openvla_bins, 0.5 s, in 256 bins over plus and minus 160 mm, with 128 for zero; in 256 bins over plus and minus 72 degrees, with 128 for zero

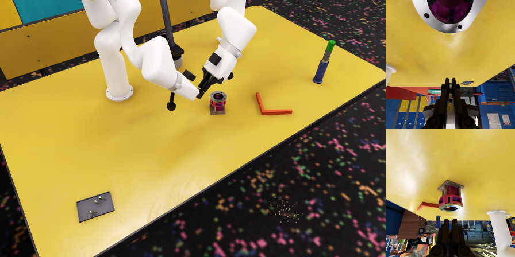R 18 -140 1191, 58 19 80, -57 -60 56, 4. L 48 -173 1187, -58 78 23, 58 60 -56, 11. Camera 1674, 1 -69 -73

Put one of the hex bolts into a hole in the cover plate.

128 128 128 128 128 128 54 128 128 128 128 128 128 0
